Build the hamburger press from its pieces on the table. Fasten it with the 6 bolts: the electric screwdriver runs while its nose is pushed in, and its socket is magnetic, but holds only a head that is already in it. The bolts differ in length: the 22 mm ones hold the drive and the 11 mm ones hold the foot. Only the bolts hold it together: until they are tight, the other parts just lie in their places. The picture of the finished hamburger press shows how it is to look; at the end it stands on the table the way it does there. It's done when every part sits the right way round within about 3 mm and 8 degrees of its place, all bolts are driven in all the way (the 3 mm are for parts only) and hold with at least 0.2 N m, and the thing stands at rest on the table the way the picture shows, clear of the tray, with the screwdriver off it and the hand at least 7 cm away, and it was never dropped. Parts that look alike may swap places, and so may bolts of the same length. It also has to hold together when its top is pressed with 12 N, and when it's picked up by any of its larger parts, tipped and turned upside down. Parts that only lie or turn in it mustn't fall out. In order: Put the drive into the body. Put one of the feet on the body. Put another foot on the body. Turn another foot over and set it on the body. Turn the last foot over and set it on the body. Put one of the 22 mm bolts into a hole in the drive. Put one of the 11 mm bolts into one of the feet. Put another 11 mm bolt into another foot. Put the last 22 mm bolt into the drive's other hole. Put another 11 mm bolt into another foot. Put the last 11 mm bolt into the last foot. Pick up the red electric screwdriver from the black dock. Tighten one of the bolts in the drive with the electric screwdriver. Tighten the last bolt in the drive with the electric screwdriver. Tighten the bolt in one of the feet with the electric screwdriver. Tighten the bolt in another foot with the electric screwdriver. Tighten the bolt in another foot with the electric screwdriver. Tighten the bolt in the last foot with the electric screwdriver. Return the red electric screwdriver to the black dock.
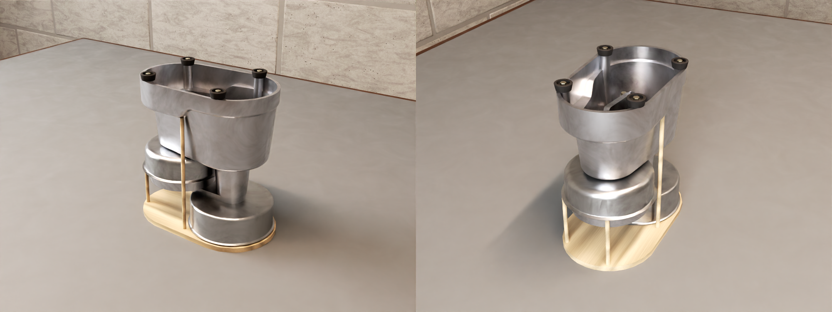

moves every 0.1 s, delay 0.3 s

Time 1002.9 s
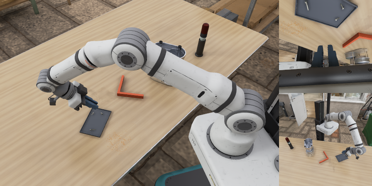C548 R456705417564576512476504597010e493613390

R496527492503502492500
R499521496502502495500
R500513499
R500506499
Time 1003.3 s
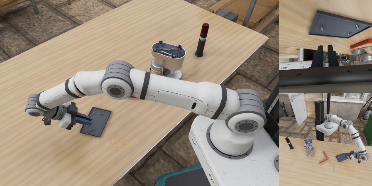C548 R450719405577562514482500598010e485638385

hold
hold
hold
hold
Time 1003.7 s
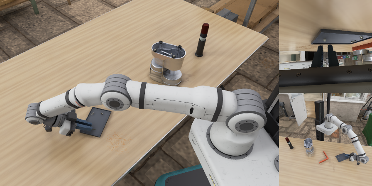C548 R450726404580558514484499599010e484648385

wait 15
R500501501
R501503501
R501505501500501499500
R501505500
R500506500
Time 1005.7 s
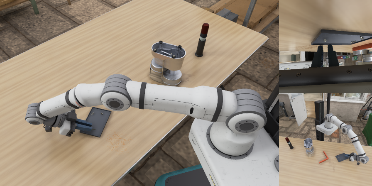C548 R449726404580558514484499599010e484648385

R500504500
R500504500
R500503500
R500503500
